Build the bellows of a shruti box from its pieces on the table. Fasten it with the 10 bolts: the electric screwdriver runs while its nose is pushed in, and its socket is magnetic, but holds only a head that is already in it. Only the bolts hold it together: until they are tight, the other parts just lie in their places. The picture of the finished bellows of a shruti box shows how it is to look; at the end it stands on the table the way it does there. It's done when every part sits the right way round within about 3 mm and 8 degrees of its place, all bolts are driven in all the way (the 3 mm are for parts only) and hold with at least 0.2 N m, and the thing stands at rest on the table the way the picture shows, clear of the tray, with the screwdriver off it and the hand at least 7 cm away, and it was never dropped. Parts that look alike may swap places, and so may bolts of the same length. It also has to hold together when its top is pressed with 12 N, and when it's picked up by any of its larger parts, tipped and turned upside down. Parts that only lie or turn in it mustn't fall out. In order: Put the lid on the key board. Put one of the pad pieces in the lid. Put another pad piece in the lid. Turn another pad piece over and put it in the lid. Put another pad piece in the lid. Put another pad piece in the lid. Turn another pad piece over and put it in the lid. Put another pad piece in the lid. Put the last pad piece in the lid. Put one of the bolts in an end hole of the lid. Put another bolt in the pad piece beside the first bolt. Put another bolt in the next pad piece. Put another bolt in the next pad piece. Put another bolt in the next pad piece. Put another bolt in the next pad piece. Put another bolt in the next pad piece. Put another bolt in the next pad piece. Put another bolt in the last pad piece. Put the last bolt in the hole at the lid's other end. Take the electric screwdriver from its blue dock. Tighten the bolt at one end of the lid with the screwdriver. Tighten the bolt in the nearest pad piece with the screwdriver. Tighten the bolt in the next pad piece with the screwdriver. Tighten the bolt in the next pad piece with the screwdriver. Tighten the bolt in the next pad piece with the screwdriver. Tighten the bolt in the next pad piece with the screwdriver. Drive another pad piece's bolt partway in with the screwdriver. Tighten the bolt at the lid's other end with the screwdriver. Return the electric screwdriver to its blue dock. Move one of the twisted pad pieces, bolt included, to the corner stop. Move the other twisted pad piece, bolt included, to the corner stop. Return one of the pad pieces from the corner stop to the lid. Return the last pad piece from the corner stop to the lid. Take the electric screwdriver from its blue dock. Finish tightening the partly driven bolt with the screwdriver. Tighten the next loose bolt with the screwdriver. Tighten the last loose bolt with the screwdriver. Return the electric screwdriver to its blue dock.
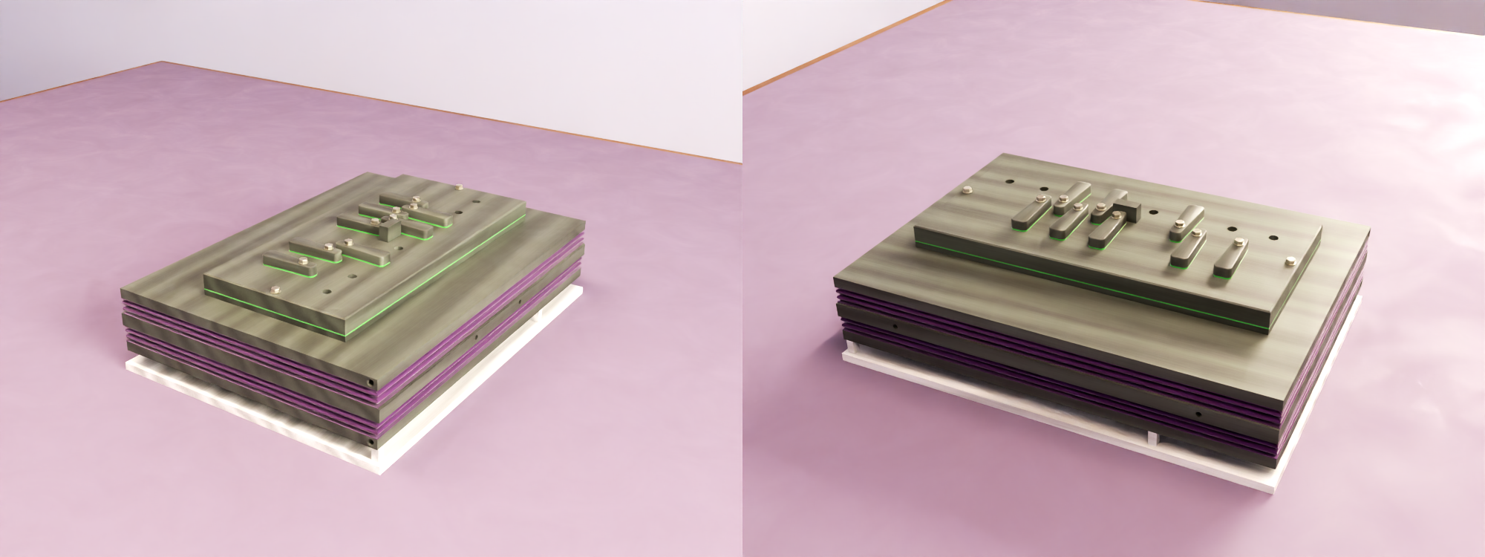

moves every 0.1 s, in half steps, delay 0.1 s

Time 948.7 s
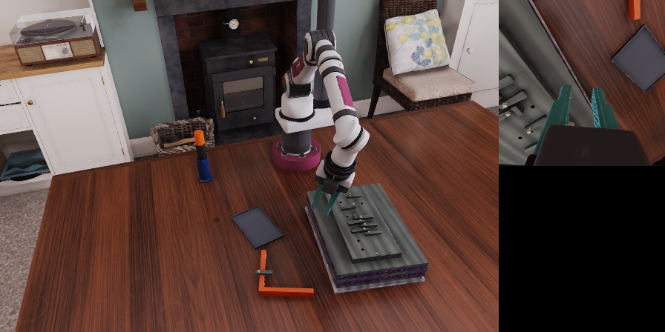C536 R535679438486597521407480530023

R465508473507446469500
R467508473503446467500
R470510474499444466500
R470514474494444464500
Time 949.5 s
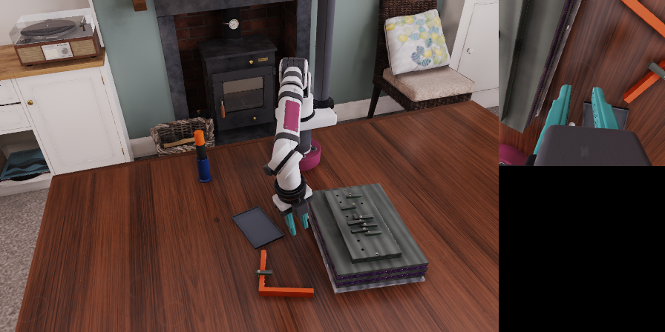C536 R520685426519596518419526448023

R463528469473442470500
R463532471467442473500
R463532471463444473500
R463530473462446476500
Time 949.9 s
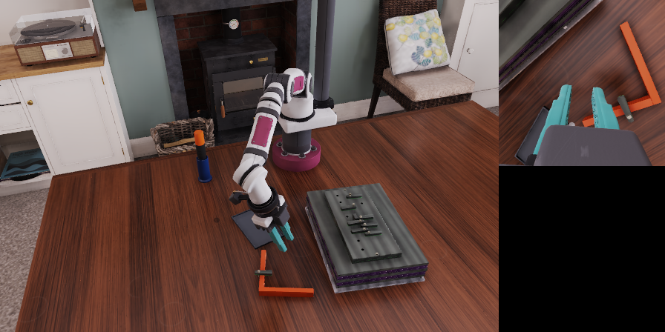C536 R512692420535593509455525414023

R464532475461450482500
R468536479463456485500
R477534481472466490500
R484528486481478493500
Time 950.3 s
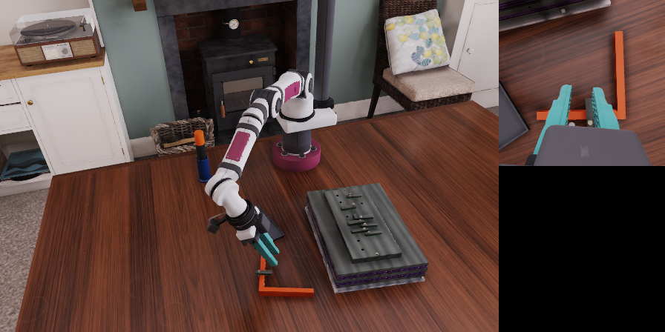C536 R506699416545589499489505401023

R491520493489490496500
R497510496
R500504498498500500500
hold
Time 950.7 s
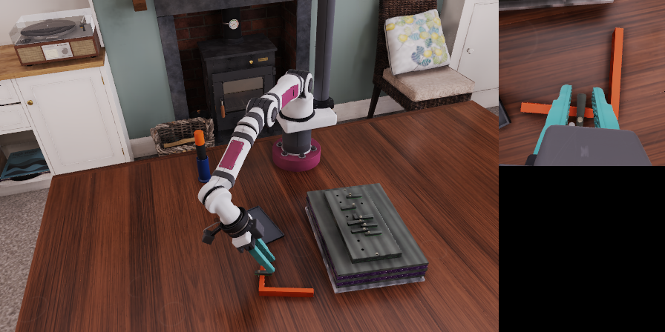C536 R505701415547588497493500400023

hold
hold
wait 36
R500502500
R500504500
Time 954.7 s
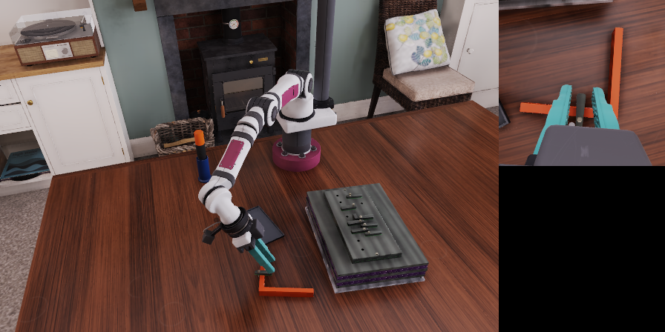C536 R505702415547588497493500400023

R500508500
R502514500
R502516500
R502518498
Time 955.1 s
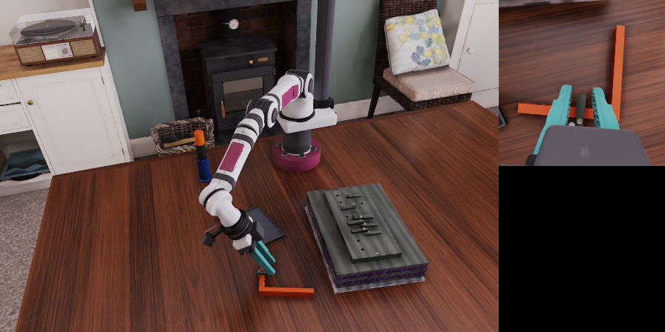C536 R505704415547588497493500400023

R501518496500500502503
R500514498
R498508498500500500495
R498504498
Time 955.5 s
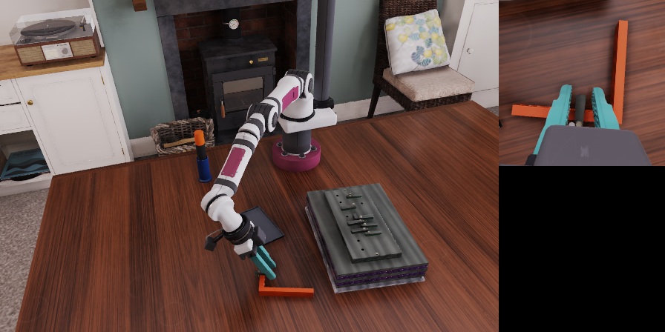C536 R505707415546588497493500400026

R500504500500500500494
hold
hold
R500500500500500500496
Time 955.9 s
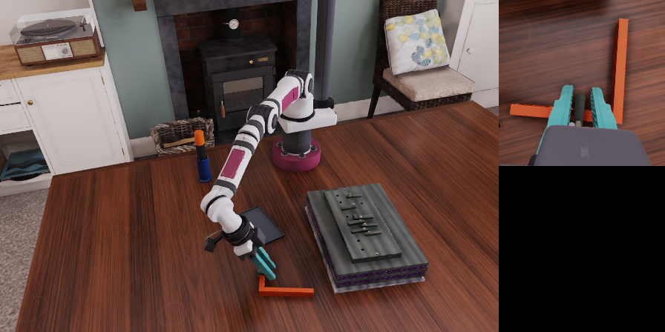C536 R505708415547588497493500400020

hold
hold
hold
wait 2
R500500500500500500494
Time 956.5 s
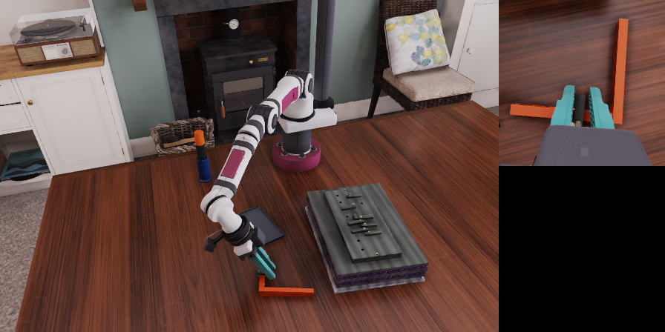C536 R505708415547588497493500400016

hold
R500500500500500500496
hold
hold
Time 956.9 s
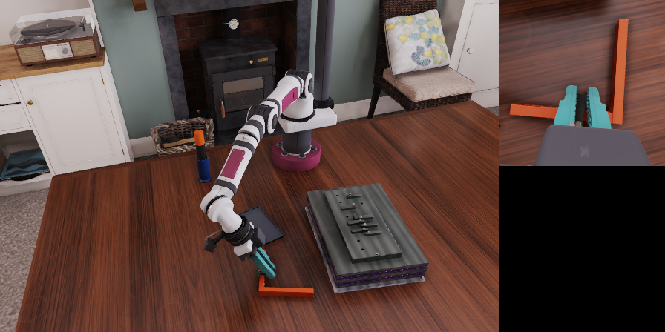C536 R505708415547588497493500400011

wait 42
R500498500
R498494502
R498486502
R500478500
R510466502
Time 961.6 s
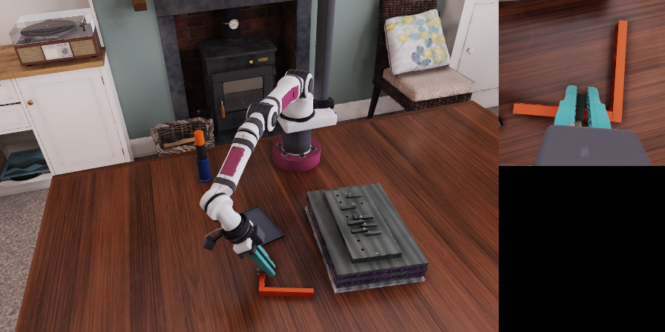C536 R505705415546589497493500400011

R524456510500498500500
R540450520500496500500
R557450528502494500500
R570448534502492500500
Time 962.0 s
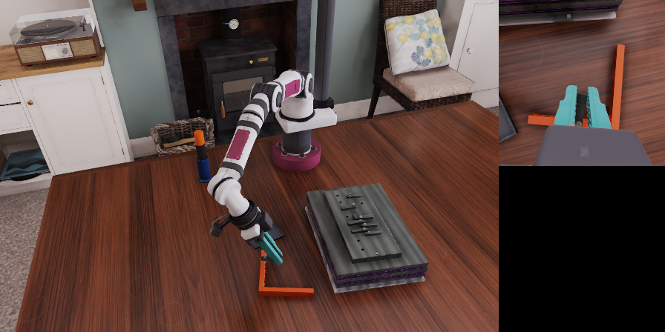C536 R513695418546589497495499400011

R577446537502492498500
R581448540502492498500
R584450546502492498500
R585456550502490500500
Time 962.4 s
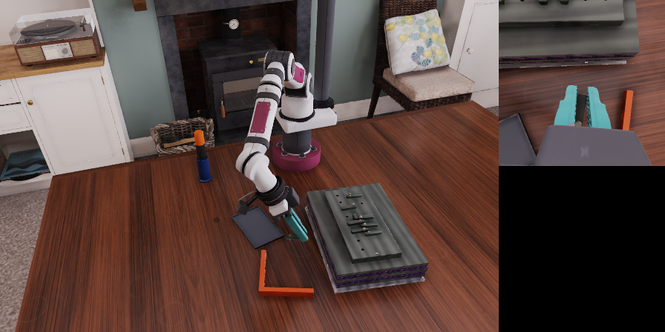C536 R530684427546589499500499400011

R585462554502490500500
R586472559504490497500
R587482563504490497500
R587492565502490498500
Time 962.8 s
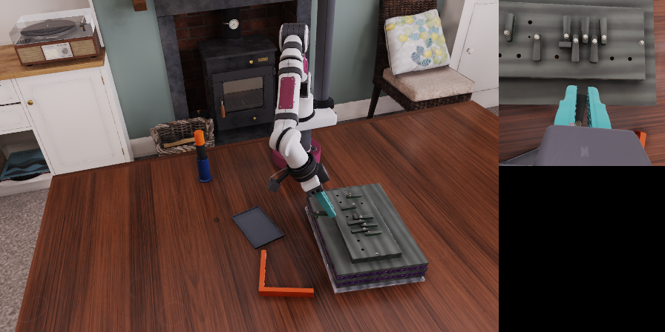C536 R548678440546589503507499400011

R589500565502490498500
R581506562502490498500
R570512560502490500500
R558518550502492500500
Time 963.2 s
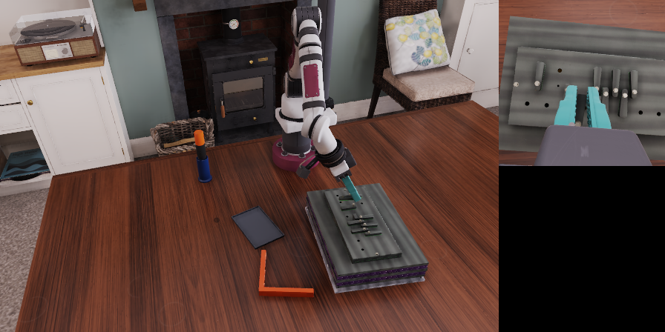C536 R565679453546589506514499401011

R547522539502494498500
R528526526
R512528512
R503526506
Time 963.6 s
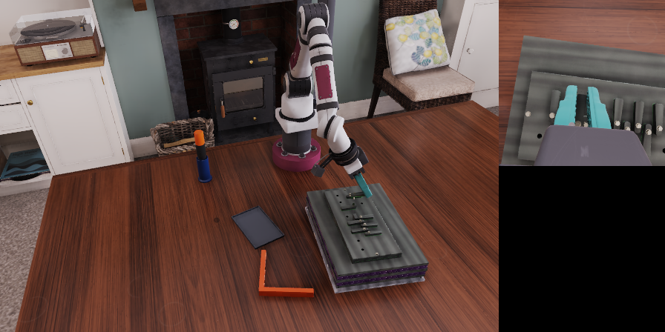C536 R572685460546588508517500401011

R500524502
R500518500
R500510500
hold
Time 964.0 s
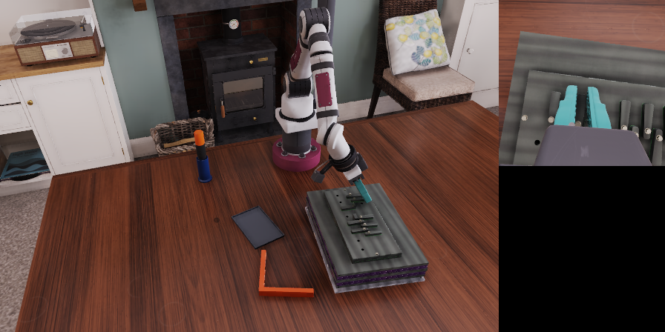C536 R572689460546588508516500401011

hold
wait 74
R500500502
R500498502
hold
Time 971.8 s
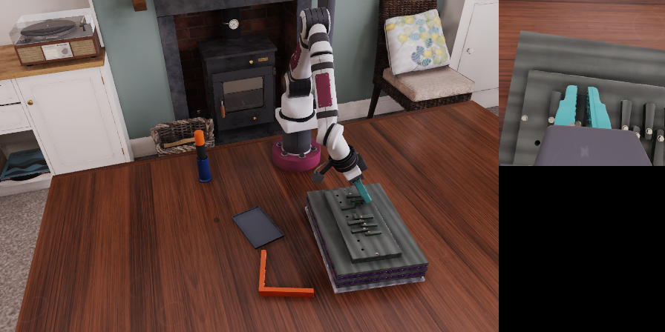C536 R572688460546588508516500401011

R498498502
R498498502
R498496502
hold
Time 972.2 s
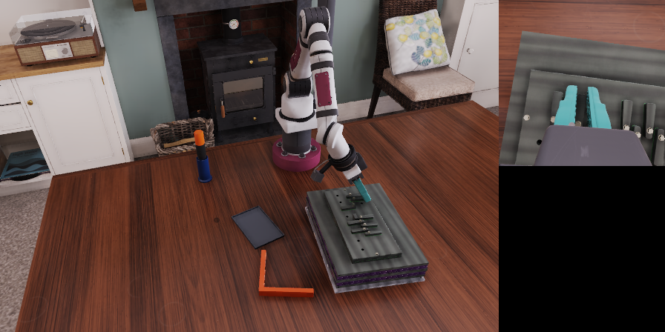C536 R572688461546588508516500401011

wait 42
R500502500
R502504500
hold
R500502498
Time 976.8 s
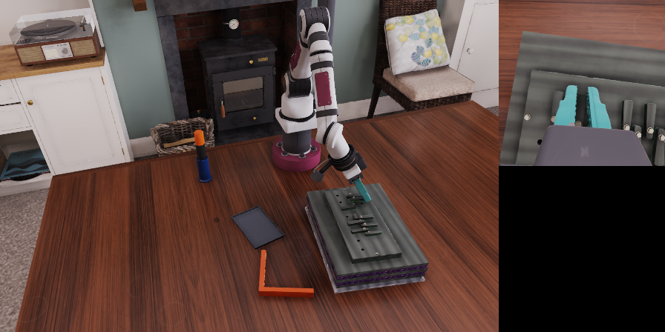C536 R572688461546588508516500401011

hold
R500502500
R500504502
hold
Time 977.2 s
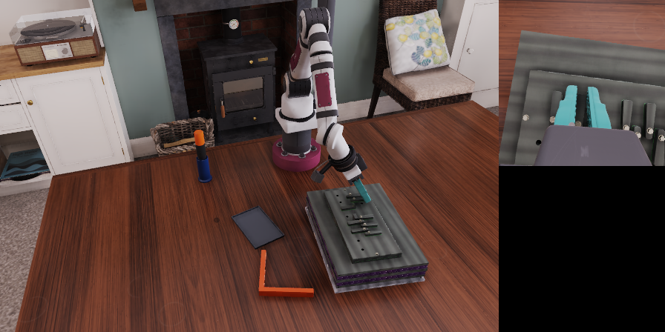C536 R572689460546588508516500401011

R500504500
hold
hold
hold
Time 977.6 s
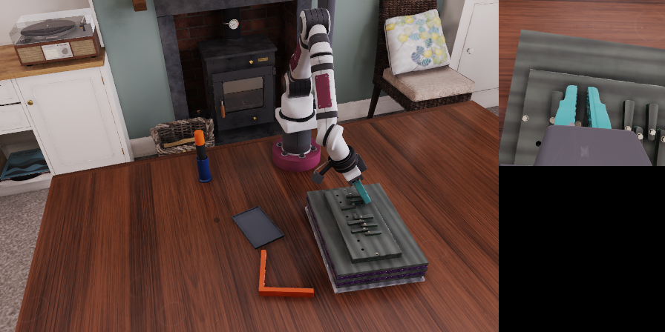C536 R572689460546588508516500401011

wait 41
R500502500
hold
R500502500
R500504500
R500504500
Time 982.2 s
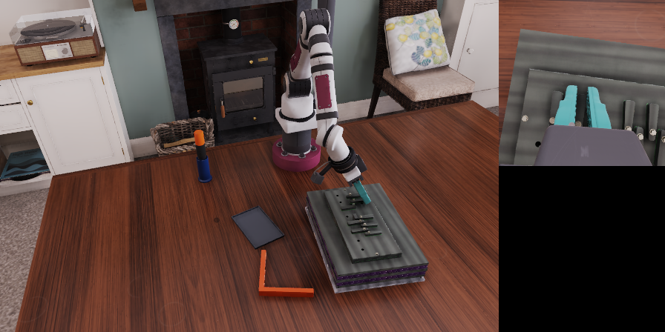C536 R572690460546588508516500401011

R500504500
R500504498
R500504500
R500504500
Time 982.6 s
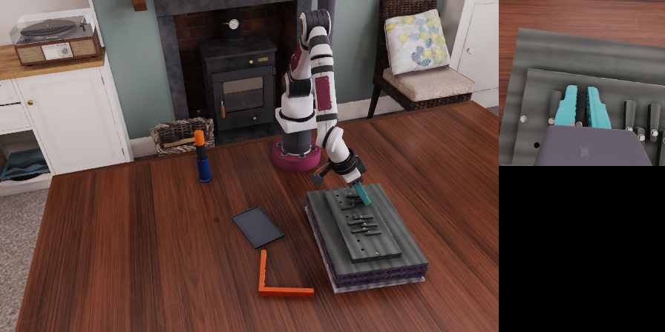C536 R572691460546588508516500401011

R500504500
R500504500
hold
R500502500
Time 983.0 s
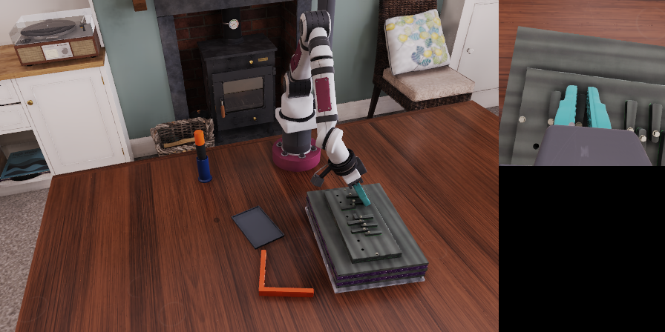C536 R572692460546588508516500401011

hold
hold
hold
hold
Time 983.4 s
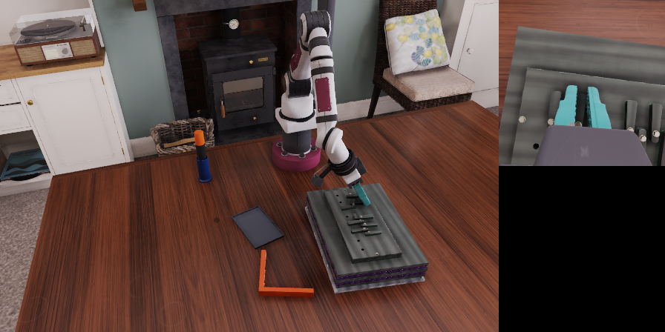C536 R572692460546588508516500401011

hold
hold
hold
hold
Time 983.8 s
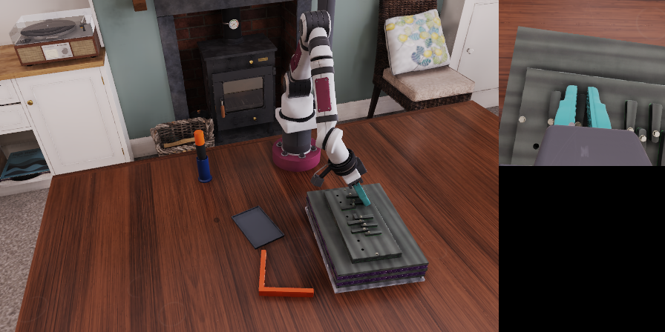C536 R572692460546588508516500401011

hold
hold
hold
hold
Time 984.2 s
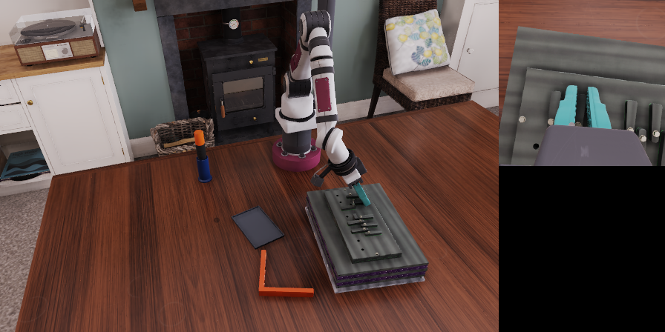C536 R572692460546588508516500401011

hold
hold
hold
hold
hold
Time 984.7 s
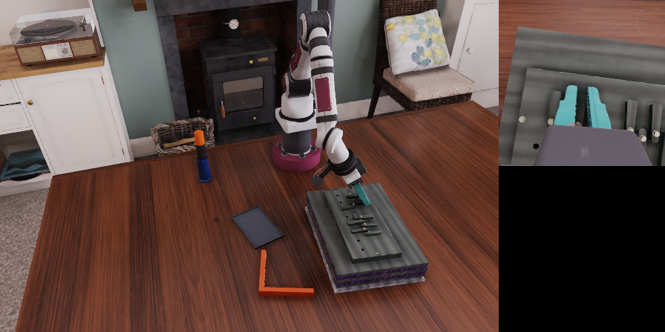C536 R572692460546588508516500401011

hold
hold
hold
hold
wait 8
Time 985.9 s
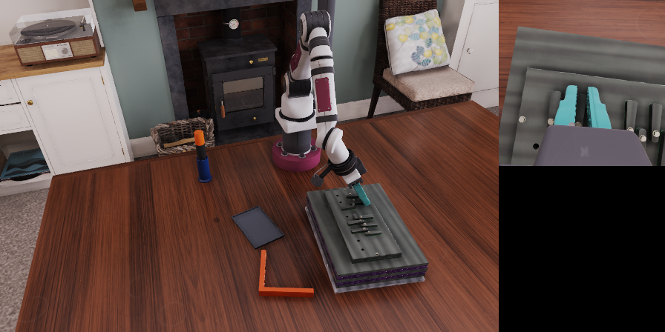C536 R572692460546588508516500401011

hold
hold
hold
hold
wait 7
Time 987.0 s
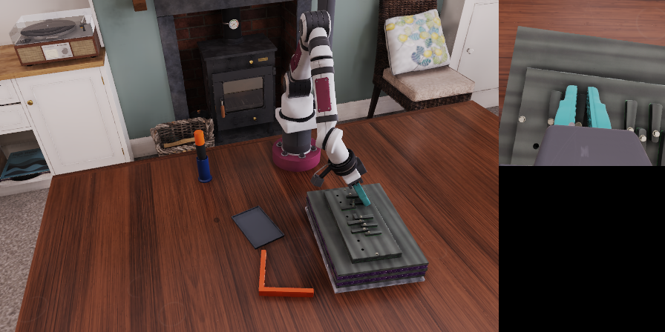C536 R572692460546588508516500401011

hold
R500502500500500500515
R500502500500500500506
hold
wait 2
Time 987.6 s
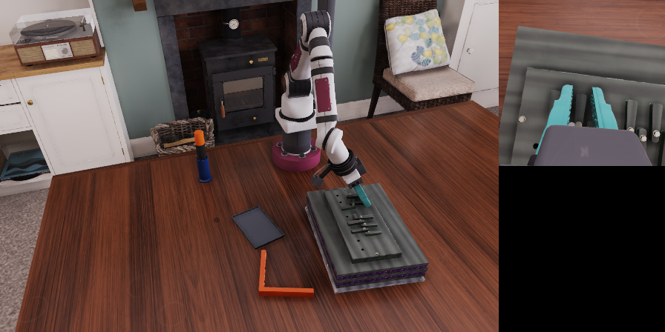C536 R572692460546588508516500401017

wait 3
R500500500
R500498498
R500492498500500500505
R500484500
R500478502
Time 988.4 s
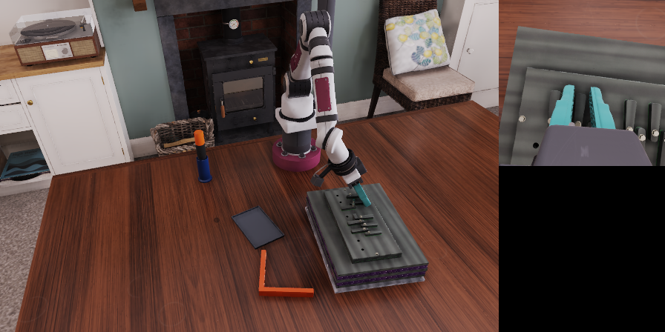C536 R572690460546588508517500401022

R502476500
R502478498
R500482498
R500490500
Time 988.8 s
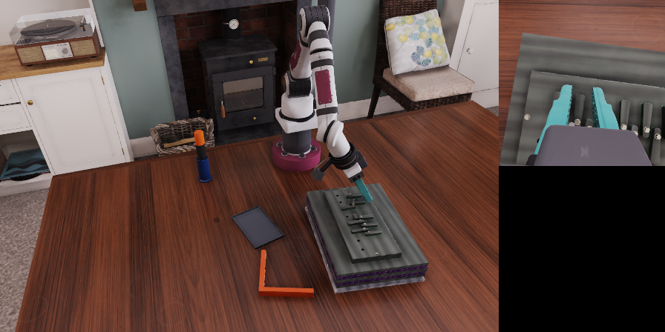C536 R572686460546588508516500401022

R500496500
hold
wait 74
R498498500500500500504
R494494501
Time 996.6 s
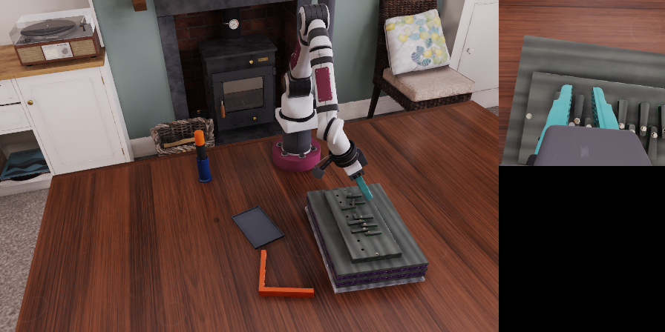C536 R572685460546588508516500401022

R488488500498500502503
R470480501496504503500
R450474504497506505500
R428468507497508507503
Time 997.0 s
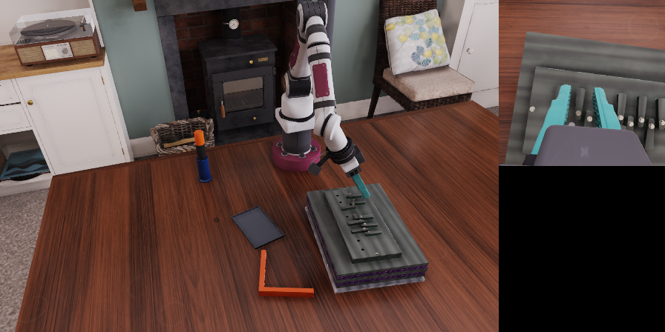C536 R567681460545589505515498401025

R410464510495510507506
R403464517495512509500
R402466523498512510509
R401468526498510510500
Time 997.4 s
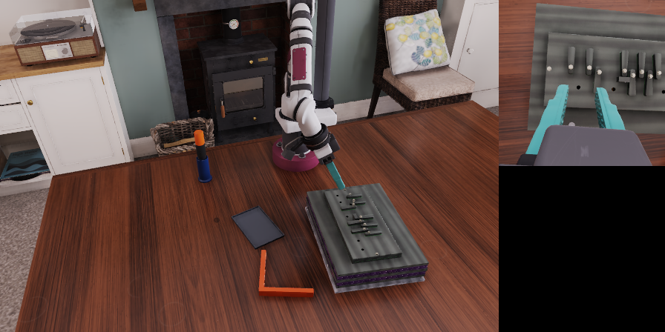C536 R548674463541591498506495400034

R401470528498510512503
R402472533498512512500
R401476538500512512504
R401478542502512512500
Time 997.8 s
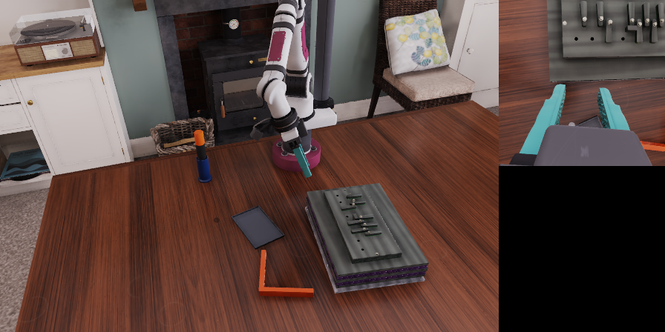C536 R524666470533594491497492400041

R401480542502512514503
R400480546502512514500
R398480548502514514503
R400486550504514514500
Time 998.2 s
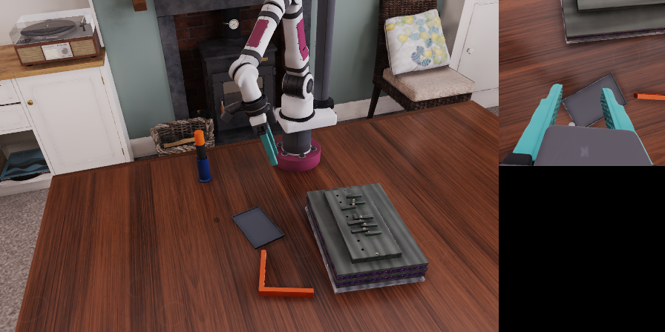C536 R505662479526596489489491401047

R403494554506514515503
R408496559506514515500
R411494562506514513504
R411494568508516513500
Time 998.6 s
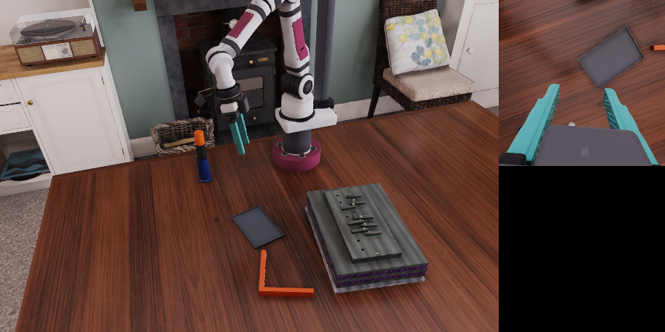C536 R484660490516598489479492403054

R414496574510516513503
R417500578510516513500
R419504579512516512503
R423506581512516512500
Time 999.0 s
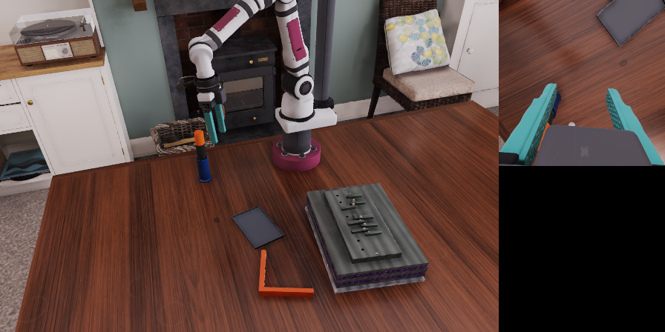C536 R466660506508599492468495406060

R431510577512514510500
R447510563511512508500
R466512544509510507500
R482510525
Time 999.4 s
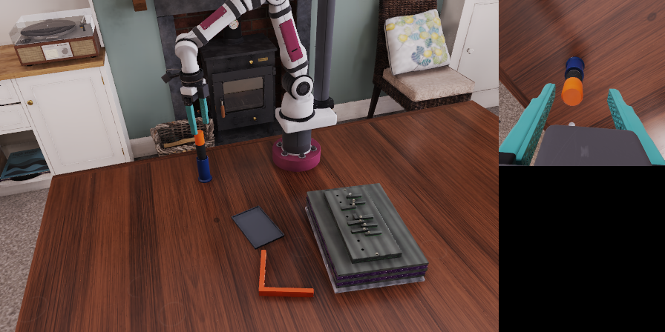C536 R453662521502600499458499409060

R493508509503502504505
R498504502
hold
R500500500500500500497
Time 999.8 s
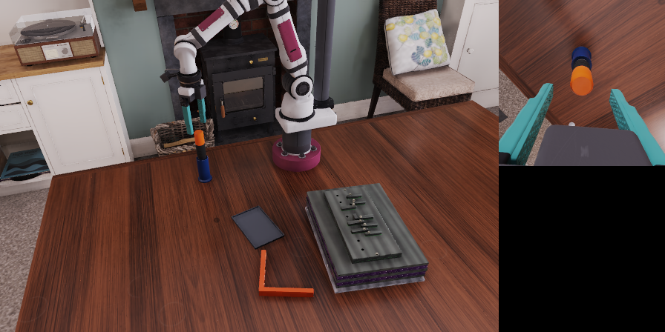C536 R452663523500600500457500410065

hold
hold
hold
hold
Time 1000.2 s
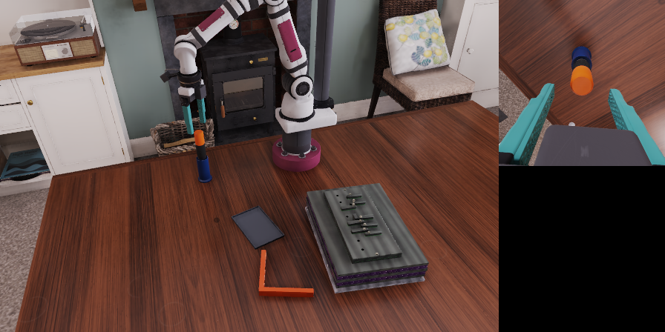C536 R452663523500600500457500410062

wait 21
R500504500500500500503
R500512500
R500522500500500500494
R500536500
R500550498500500500490
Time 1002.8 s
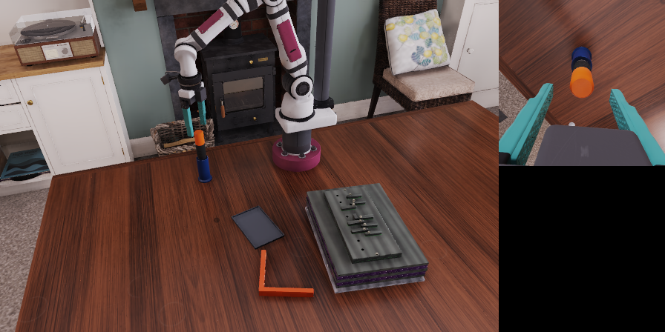C536 R452667523500600500457500410057

R500560498
R500560498500500500496
R502558500
R504550499
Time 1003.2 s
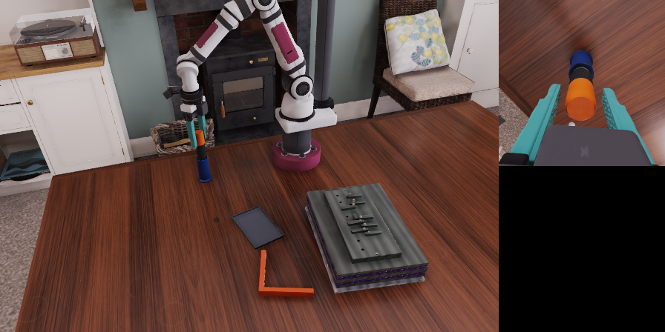C536 R452680523501600500457501410047

R502540502
R500528502
R502520500
R502512500500500502503
